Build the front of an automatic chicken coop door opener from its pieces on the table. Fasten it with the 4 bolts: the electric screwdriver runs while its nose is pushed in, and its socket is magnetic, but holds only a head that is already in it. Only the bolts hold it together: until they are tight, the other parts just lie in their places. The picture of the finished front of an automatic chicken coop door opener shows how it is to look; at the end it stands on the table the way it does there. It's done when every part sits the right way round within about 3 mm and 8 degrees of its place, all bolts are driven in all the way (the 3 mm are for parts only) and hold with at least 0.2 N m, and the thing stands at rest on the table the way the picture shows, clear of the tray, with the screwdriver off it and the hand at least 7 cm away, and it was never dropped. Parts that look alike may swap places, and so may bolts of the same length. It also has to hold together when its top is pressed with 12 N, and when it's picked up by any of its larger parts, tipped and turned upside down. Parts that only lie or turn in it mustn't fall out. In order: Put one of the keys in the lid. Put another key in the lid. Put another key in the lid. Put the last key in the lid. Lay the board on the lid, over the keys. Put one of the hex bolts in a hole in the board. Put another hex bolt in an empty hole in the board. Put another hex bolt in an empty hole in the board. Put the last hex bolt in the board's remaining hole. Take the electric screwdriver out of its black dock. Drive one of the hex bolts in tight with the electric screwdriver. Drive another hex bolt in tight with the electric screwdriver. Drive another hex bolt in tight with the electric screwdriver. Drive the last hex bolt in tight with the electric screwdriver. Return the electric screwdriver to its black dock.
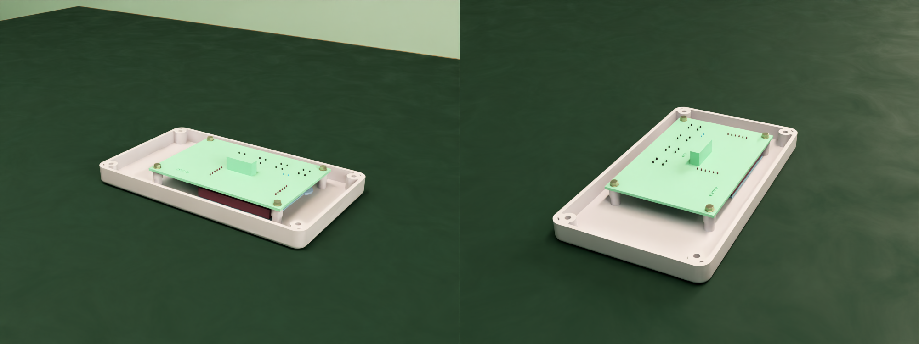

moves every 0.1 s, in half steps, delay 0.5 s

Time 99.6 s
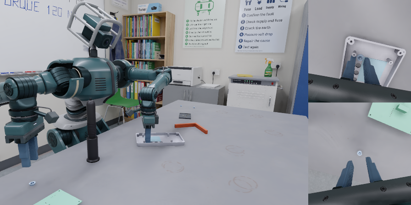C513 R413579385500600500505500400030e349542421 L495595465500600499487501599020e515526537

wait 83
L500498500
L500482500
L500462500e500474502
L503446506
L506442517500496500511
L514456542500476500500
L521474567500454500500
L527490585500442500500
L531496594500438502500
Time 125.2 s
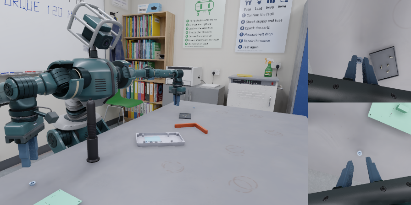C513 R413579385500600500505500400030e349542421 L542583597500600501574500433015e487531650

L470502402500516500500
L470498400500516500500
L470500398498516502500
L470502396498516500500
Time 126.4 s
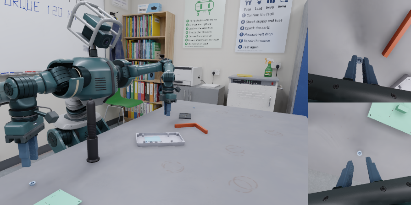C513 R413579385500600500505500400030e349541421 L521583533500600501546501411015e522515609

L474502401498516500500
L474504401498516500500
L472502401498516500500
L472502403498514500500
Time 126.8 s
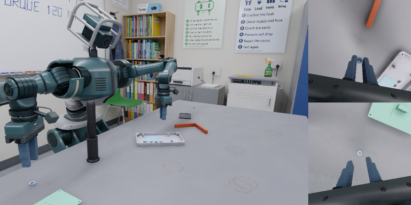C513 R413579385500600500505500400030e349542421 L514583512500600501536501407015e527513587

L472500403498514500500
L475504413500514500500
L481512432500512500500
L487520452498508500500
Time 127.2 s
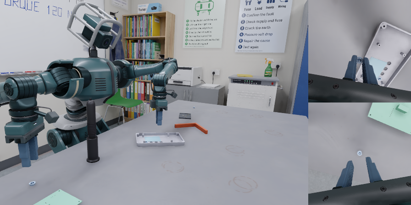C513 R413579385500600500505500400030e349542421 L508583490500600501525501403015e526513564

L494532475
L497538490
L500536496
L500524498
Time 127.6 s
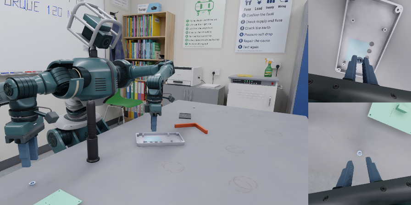C513 R413579385500600500505500400030e349542421 L502584471499600502515502401015e519516545

hold
L500502502
L500500502
hold
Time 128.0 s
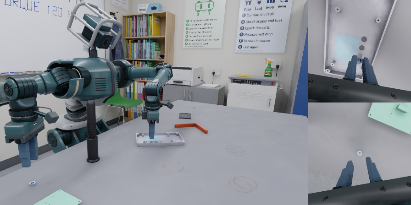C513 R413579385500600500505500400030e349542421 L501591466499600501512501401015e516521538

L500500500
hold
hold
hold
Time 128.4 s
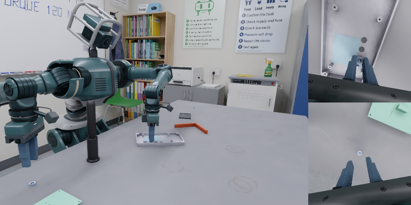C513 R413579385500600500505500400030e349542421 L501593466499600501512501401015e516522538

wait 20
L500502500
L500506498
L500508498
L500506498
L500504500
L500504500
hold
L502502500
L500502500
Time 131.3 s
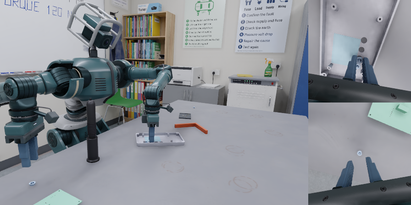C513 R413579385500600500505500400030e349542421 L501594466499600501512501401015e516523537

L500502500
L500502500
L500502502
hold
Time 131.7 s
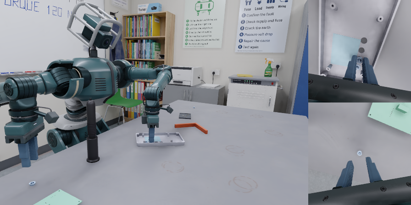C513 R413579385500600500505500400030e349542421 L501594466499600501512501401015e516523537

hold
L498500500
hold
L500502500
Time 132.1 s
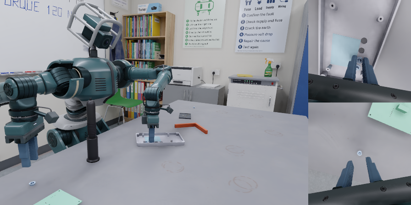C513 R413579385500600500505500400030e349542421 L501595466499600501512501401015e516523537

hold
hold
L500504500
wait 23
L500502500
L500502500500500500514
L500502500500500500505
L500502500
hold
hold
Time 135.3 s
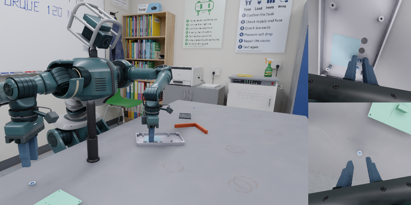C513 R413579385500600500505500400030e349542421 L500595466500600501512501401015e516524537

hold
hold
hold
hold
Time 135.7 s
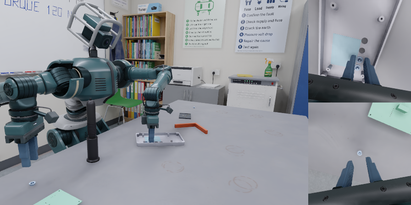C513 R413579385500600500505500400030e349542421 L500595466500600501512501401020e515523537

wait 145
R500502500 L500498498
R500516500 L502484498
R498532498e494492503 L502466500500500500511
R498544498 L503448506
R500548500 L505442515
R502544500 L518450540500492500500
R502532500 L529468565500482500500e529468567
R502516500 L540484584500478500500
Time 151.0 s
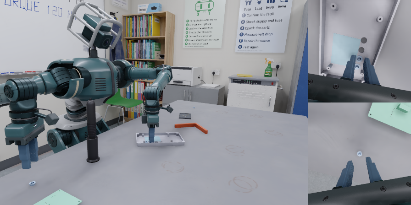C513 R413581385500600500505500400030e348542421 L501593466500600501512501401020e515523537

L543494591500476500500
L545498595500476500500
L544500599500476500500
L542500597502476500500
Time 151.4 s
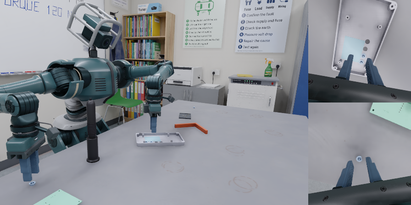C513 R413590385500600500505500400030e347541422 L503582472500600501516501401031e518517542

L543502595502476502500
L545502595502476502500
L547500595502476500500e496498596
L546498597502476500500
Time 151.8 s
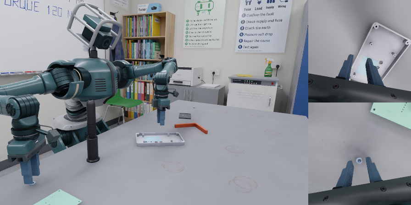C513 R413592385500600500505500400030e347541422 L513581491500600500533500406031e525513561

L546498597500478500500
L546498599500478500500
L544498597502476500500
L543496595502476500500
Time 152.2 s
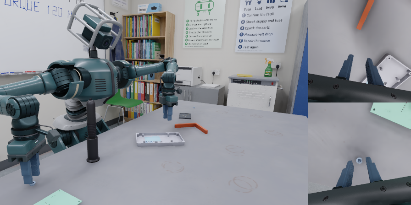C513 R413592385500600500505500400030e347541422 L522581512499600500550500413031e527513583

L543496595502476500500e464508577
L544496599500476498500
L544496599500476498500
L544498597502478500500
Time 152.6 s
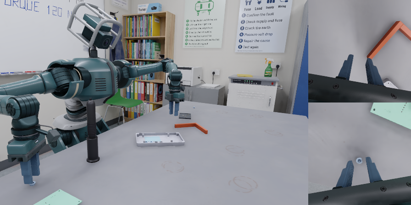C513 R413592385500600500505500400030e347541422 L532580533499600500564500423031e524514604

L547498595502476500500
L545498595500476500500
L542498597500476500500
L544500599502476500500
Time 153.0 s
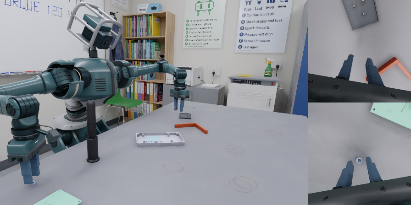C513 R413592385500600500505500400030e347541422 L541580553500600500576500435031e516517621

L544500597502476500500
L546500597500476500500
L546500599500476500500
L544498597502478498500
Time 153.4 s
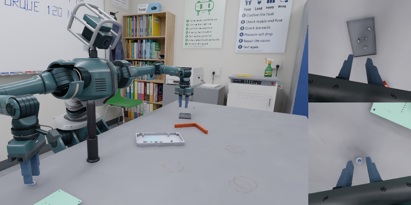C513 R413592385500600500505500400030e347541422 L552579576499600499588500452031e506523636

L542496597502478498500
L542496599502476500500e496494504
Re502500500 L542496601500476500500
L543498595500476498500
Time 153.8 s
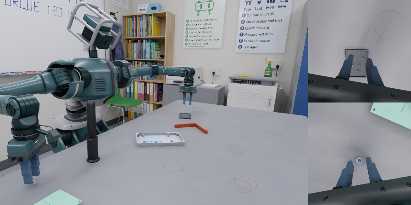C513 R413592385500600500505500400030e347541422 L561579595499600499594501466031e502525640

R498502500 L543500593502476498500
L540498580502480498500
L533498570500484500500e525486476
L525498549500488500500
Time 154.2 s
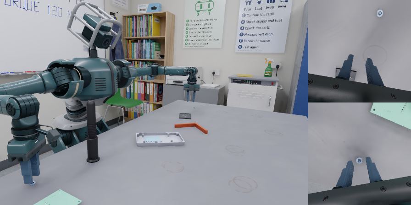C513 R413591385500600500505500400030e347540422 L570578616499600500598501483031e500525641

L517498530502492498500
L509500515
hold
hold
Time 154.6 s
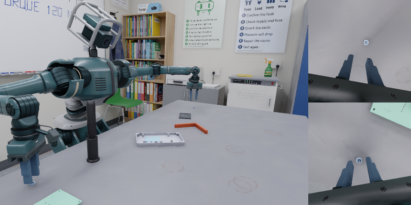C513 R413592385500600500505500400030e347541422 L578578634499600499600501499031e503525639

hold
L500500500
hold
hold
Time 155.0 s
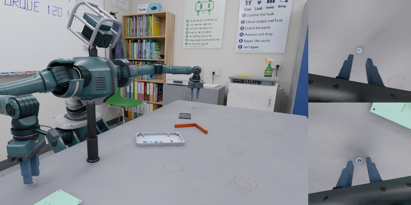C513 R413592385500600500505500400030e347540422 L581578640499600500600501504031e506523635

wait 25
R498504502
R496508502
R496512502
R498512502500498500500
R500510502
R500508500
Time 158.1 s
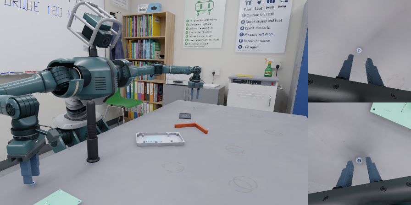C513 R413592385500600500505500400030e347540422 L581578640499600500600501503031e506523635

R500508500
R500508500
R500506500
R500504500
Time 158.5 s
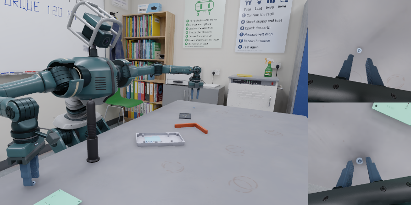C513 R412594385500600500506500400030e346541423 L581578640499600500600501504031e506523635

R500504500
hold
R500502500
R500502500
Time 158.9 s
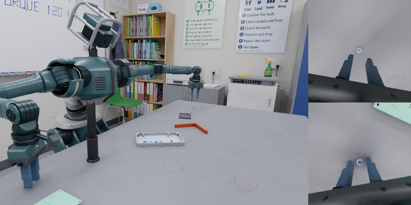C513 R412596385500600500506500400030e346540423 L581578640499600500600501504031e506523635

hold
R500502500
R500502500
R500504500
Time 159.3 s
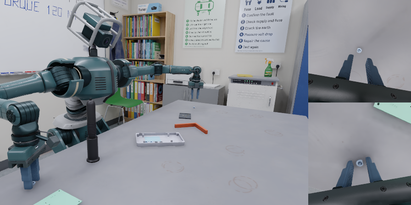C513 R412596385500600500506500400030e346540423 L581578640499600500600501504031e506523635

hold
R500500500
hold
hold
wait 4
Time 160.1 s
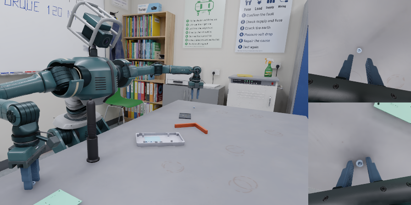C513 R412597385500600500506500400030e346540422 L581578640499600500600501504031e506523635

hold
hold
hold
hold
R500498500
R500494500
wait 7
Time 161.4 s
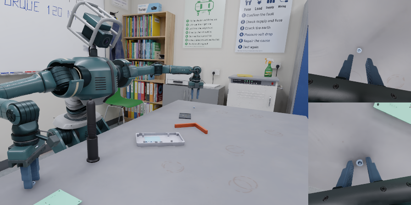C513 R412596385500600500506500400030e346540422 L581578640499600500600501504031e506523635

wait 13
R500500500500500500470
hold
hold
hold
hold
hold
hold
hold
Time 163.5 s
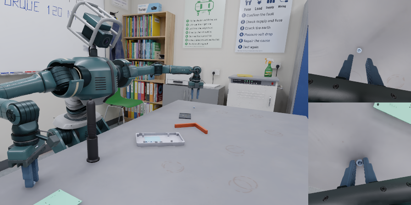C513 R412596385500600500506500400015e346540422 L581578640499600500600501504031e506523635

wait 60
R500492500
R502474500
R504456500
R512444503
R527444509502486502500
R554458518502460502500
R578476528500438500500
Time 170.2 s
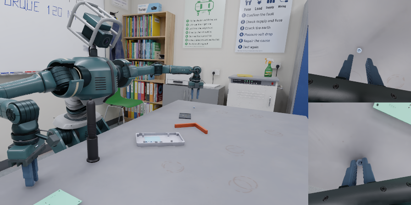C513 R412595385500600500506500400014e346540422 L581578640499600500600501504031e506523635

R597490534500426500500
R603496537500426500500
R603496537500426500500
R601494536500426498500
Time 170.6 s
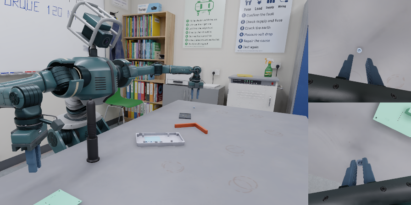C513 R417584386500600501514501401014e348538420 L581578640499600500600501504031e506523635

R597496538502426498500e587450475
R594496540502426498500
R594494542500426498500
R591498550500426498500
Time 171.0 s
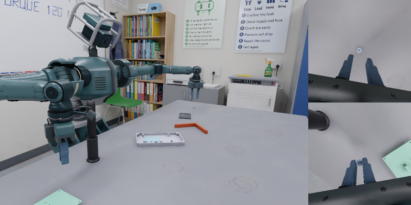C513 R437581393499600500561501421014e361529411 L581578640499600500600501504031e506523635

R585500555500426498500
R578500560500426500500
R575500568500426500500e586480509
R569502573500426500500
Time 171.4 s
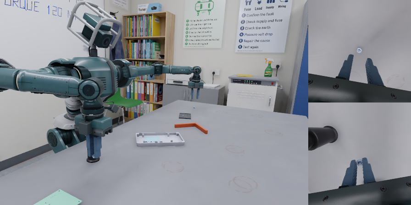C513 R458580401500600500594501465014e380518405 L581578640499600500600500503031e506523635

R564502577500426498500
R558504580500426498500
R554506586500426500500e574492524
R549508591502426500500
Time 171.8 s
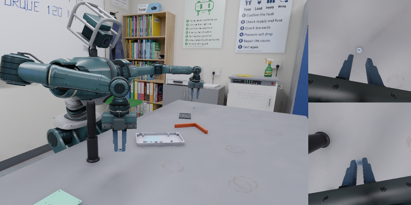C513 R476580414500600500598500519014e400513404 L581578640499600500600500504031e506523635

R545506595502426500500
R542508597500426500500
R544506597500428498500e574500542
R543510591500432498500
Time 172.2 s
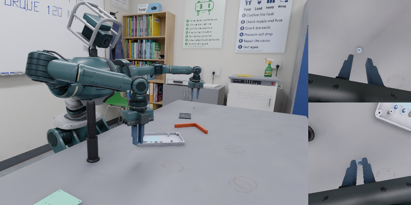C513 R490581433500600500568500573014e421510408 L581578640499600500600501503031e506523635

R534514576500440500500
R522522557500456500500
R513530531502478498500
R505536515
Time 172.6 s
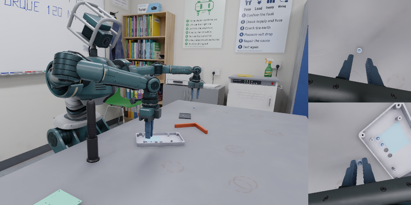C513 R499583451500600500527500596014e433511414 L581578640499600500600501504031e506523635

R500536504500500500500
R500526502
R500512500
hold
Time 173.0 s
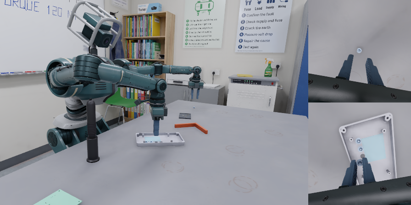C513 R505586466500600501488499599014e446513422 L581578640499600500600501503031e506523635

hold
hold
hold
hold
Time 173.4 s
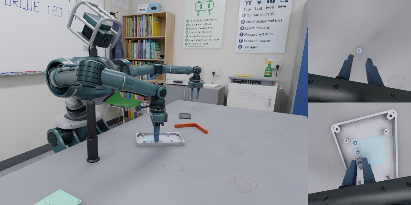C513 R506593467500600501488499599014e448516423 L581578640499600500600501504031e506523635

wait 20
R500504500
R502506500
R502506500
R502506500
hold
R500504500
hold
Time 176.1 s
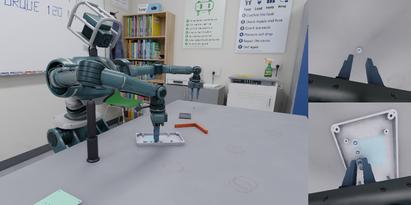C513 R505593467500600501488499599014e448517423 L581578640499600500600501504031e506523635

R500504500
hold
R500502500
hold
